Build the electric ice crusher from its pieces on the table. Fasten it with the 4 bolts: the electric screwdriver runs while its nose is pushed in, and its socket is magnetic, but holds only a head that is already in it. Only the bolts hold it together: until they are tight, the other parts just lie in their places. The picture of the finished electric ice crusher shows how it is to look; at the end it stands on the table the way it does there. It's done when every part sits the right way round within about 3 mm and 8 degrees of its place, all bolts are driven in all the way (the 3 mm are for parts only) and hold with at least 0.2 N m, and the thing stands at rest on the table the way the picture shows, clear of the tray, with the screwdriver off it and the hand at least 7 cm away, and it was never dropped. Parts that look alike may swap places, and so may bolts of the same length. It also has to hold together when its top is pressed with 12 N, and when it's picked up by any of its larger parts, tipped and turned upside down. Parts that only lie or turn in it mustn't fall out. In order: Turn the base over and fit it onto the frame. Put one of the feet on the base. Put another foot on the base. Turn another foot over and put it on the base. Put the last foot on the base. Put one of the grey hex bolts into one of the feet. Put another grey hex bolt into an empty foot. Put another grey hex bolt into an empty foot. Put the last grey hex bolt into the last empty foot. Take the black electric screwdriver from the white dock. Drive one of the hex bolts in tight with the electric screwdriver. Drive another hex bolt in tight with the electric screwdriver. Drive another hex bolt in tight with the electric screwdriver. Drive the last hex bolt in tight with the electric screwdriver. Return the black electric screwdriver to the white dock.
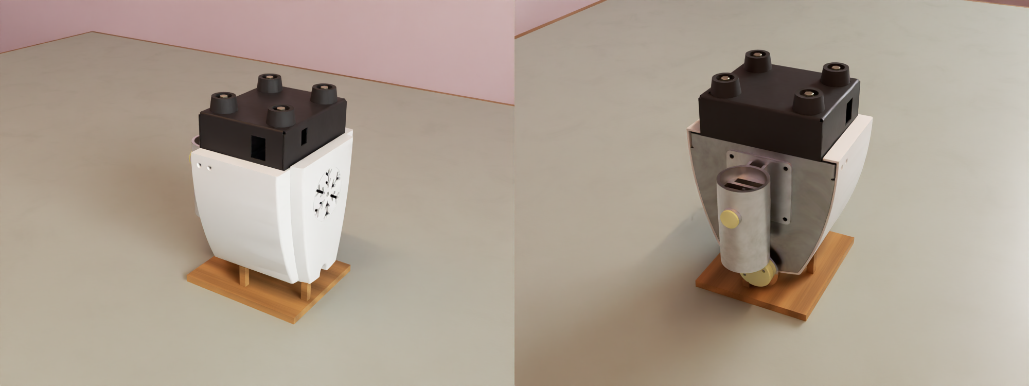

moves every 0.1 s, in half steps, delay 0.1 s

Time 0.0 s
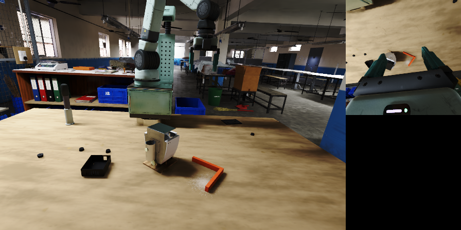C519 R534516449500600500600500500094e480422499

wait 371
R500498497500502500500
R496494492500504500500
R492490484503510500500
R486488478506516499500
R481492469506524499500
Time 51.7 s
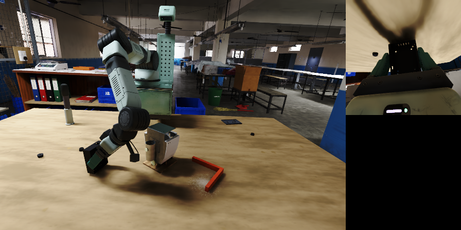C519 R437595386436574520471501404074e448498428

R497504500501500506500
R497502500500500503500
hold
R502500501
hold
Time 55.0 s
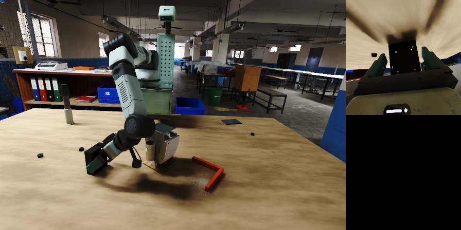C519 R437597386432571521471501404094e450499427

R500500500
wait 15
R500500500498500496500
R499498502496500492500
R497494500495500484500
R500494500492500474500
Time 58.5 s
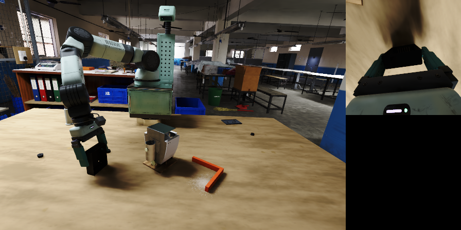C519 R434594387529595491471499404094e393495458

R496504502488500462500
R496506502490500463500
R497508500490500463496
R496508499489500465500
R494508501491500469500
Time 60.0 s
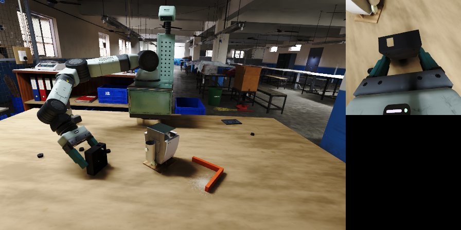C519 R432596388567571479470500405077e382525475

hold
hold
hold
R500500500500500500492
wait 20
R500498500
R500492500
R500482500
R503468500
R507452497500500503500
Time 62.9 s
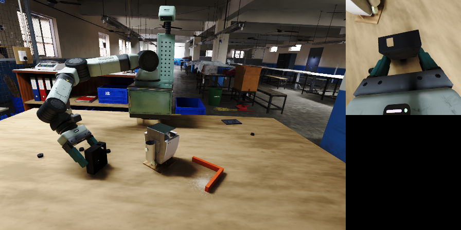C519 R432594388567571479470500405075e381522476

R514434498504500508500
R524422500505502514500
R534418500506504519500
R542420500508506523500
R545434503512506528500
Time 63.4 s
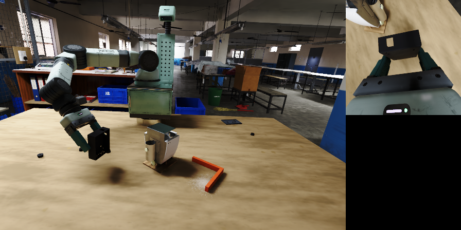C519 R438576387558579480468500405075e383499472

R545446503511508533500e559370459
R545452503513508534500
R543458506514508535500
R541464505514508535500
R541466505515508533500
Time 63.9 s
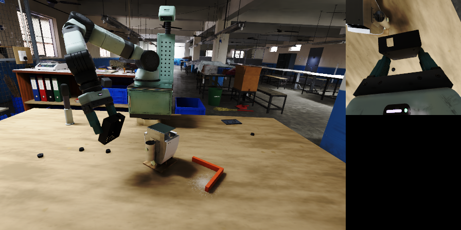C519 R450563389531594487461500408075e402470461

R541468508515508533500
R540472509515508533500
R542474513517508535500
R538478515518508533500
R537482517517508532500
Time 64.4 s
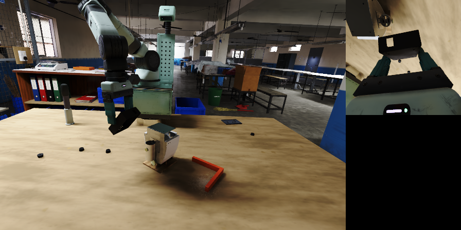C519 R460555391500600500454500411075e425458452

R540482517517508532500
R542482518518508533500
R537484517519508531500
R540484519519508531500
R542484520519508531500
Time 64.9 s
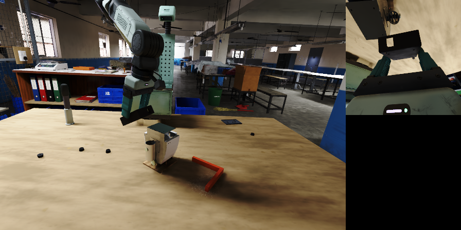C519 R470551396472595517448500415075e445459443

R544486522519508531500
R542492523521508530500
R543500526521506530500
R543506526520506527500
R539512521515506521500
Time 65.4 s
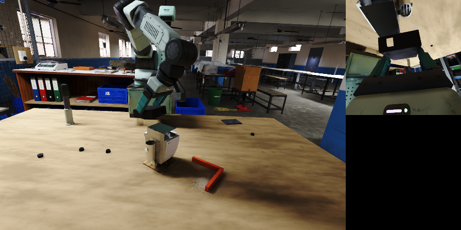C519 R482549402450579535442500418075e464468436

R533516516511504515500
R522516511507502510500
R514514508504502505500
hold
hold
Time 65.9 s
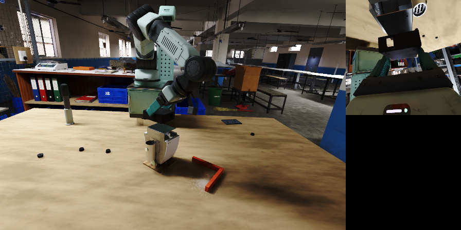C519 R488553405443570543439499420075e471475433

R498500499
hold
R500500500
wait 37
R502504497
R504510495
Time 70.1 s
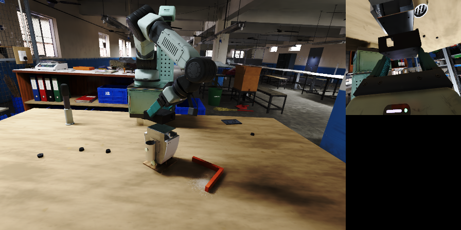C519 R488553405443571543439499420075e471475433

R507518493502500501500
R510522490
R510524490
R506522492
R502516497
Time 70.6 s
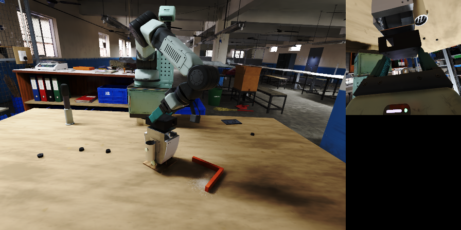C519 R490558403443570543439500420075e474480432

R500510500
hold
hold
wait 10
R501500498
hold
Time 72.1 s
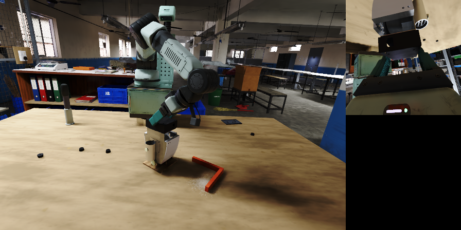C519 R490560403443570543439500420075e474481431

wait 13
R501500498
R501502498
R500504500
R500504500
R500504500
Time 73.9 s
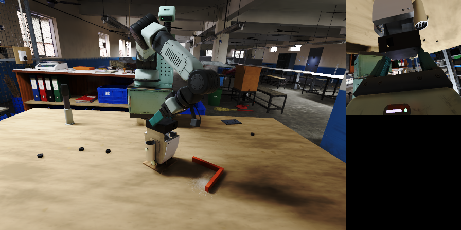C519 R490561403443570543439500420075e475482431

R500504500
R500504500
R500504500
R500504500
R500504500
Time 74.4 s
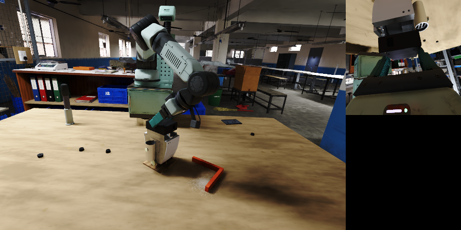C519 R490562403443570543439500420075e475483431

hold
hold
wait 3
Re506496502
hold
hold
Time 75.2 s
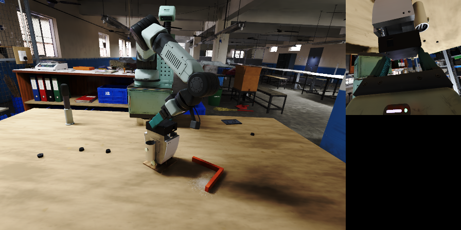C519 R490562403443570543439500420075e475483431

R500500500
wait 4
R502504501
R502508501
R502510501
R500510500
R499512502
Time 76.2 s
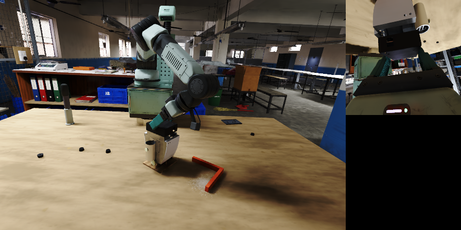C519 R491564403443570543439500420075e476484431

R500512503
R502510501
R502508501
hold
R500502500
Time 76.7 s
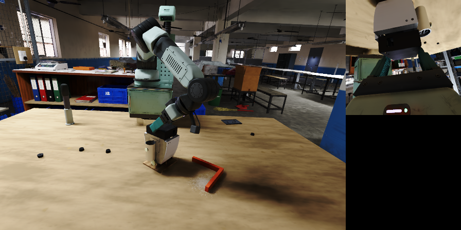C519 R491566403443570543439500420075e476485430

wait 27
R499500502
hold
hold
hold
hold
hold
hold
hold
hold
hold
hold
hold
hold
hold
R500500500
R500502500
R500504500
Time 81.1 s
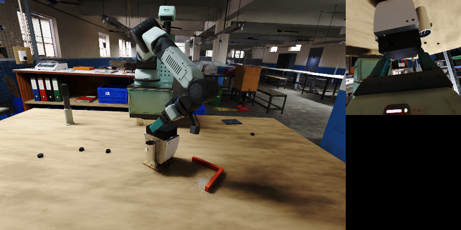C519 R490567403443570543439500420075e476485430

R500504500
R500504500
hold
R500504500
R500504500500502497500
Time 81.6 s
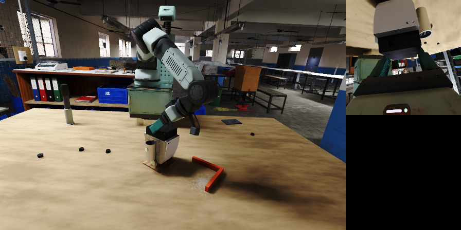C519 R490567403443569543439499420075e476486430

hold
hold
hold
R500502500
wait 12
R500500500
R500496500
hold
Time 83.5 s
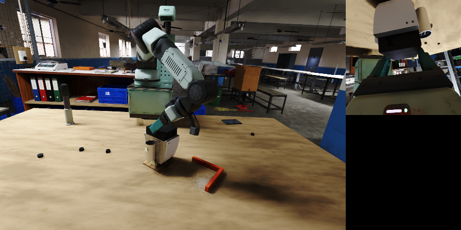C519 R490567403443570544439500421075e476486430

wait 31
R501498498
hold
hold
hold
hold
hold
hold
hold
hold
hold
hold
hold
hold
hold
R500502500
hold
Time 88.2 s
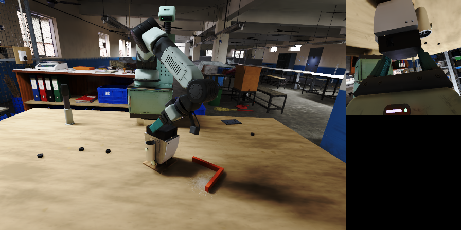C519 R491567403444570544439500421075e476485430

R500504500
hold
R500502500
R500502500
R500504500
R500504500
hold
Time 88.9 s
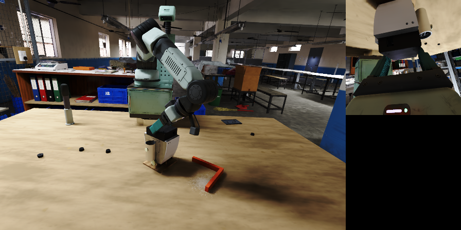C519 R491568403444571543439500421075e476486430

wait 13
R500504500502500501514
R500504500502500501512
hold
hold
hold
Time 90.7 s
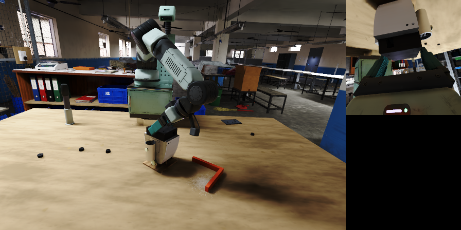C519 R491568403444570544439500421087e476486430

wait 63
R502498501
R502494501
R502486501
R500478500
R496470499498500499500
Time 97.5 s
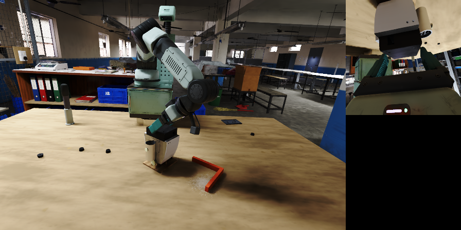C519 R491566403444570544439500421087e476485430

R490460500498498499500
R478458499496496495503
R463462500494492491500
R444470502491488486492
R433484504488484482500
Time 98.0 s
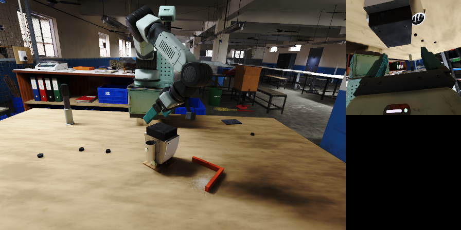C519 R483556403446576537444500417090e467472434

R426498503486482478500
R428512504486480475492
R428522507487480473492
R433526511487480473492
R436530513487480473492
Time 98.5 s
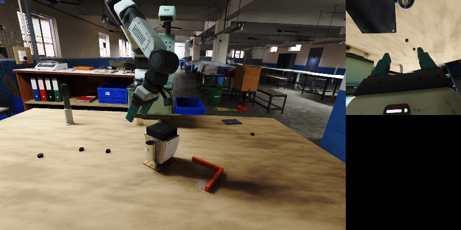C519 R466559405458588520458501409070e449460442

R437534516488480472492
R440538518491480471492
R435544525491478471492
R437550526491480471492
R436558527493482473492
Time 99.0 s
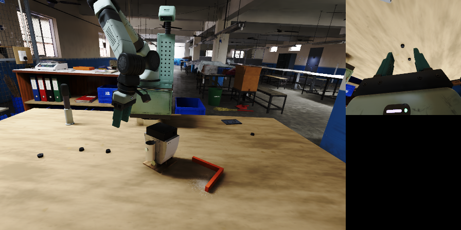C519 R448570411482598504477500403049e424455455

R443566528496482475492
R450572525495484479492
R459570520496490485495
R468564517498494489500
R477554511499496494500
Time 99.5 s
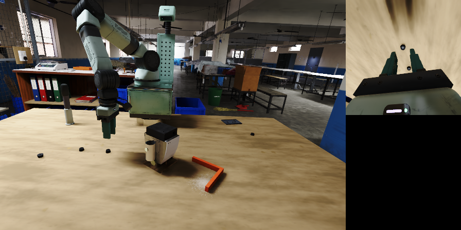C519 R436588417499600500489500401036e407466459

R488540503500498497500
R494524501
hold
hold
hold
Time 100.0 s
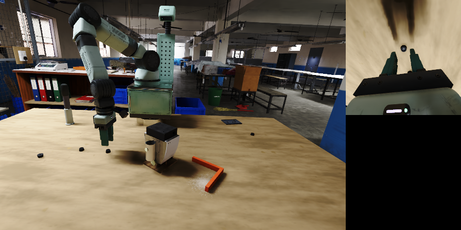C519 R434594417500600500490500400036e405470458

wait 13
R500504500
R500510500500500500503
R498516499
R498524499
R500530500500500500495
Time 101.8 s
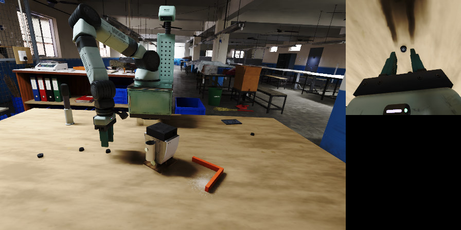C519 R434596417500600500490500401039e405472456

R500532500
R500528500
R500524500
R501516498
R500510500500500500495
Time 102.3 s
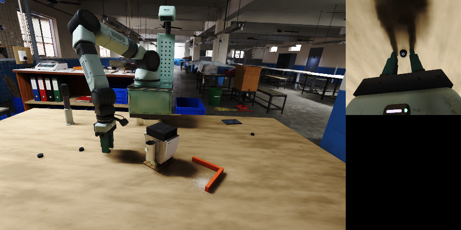C519 R434604417500600500490500400034e406477453

hold
R500502500500500500495
R500500500
R500500500500500500495
hold
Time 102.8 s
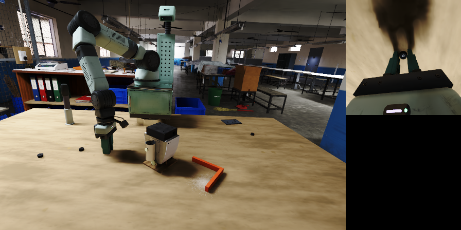C519 R434604417500600500490500401020e406478453

R500500500500500500495
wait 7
Re528482486
hold
hold
hold
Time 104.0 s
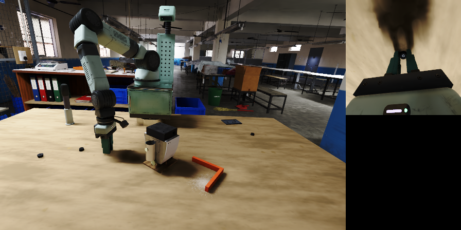C519 R434604417500600500490500401019e409476451

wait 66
R500498500
R500492500
R500482500
R503464500500498500500
R508448496
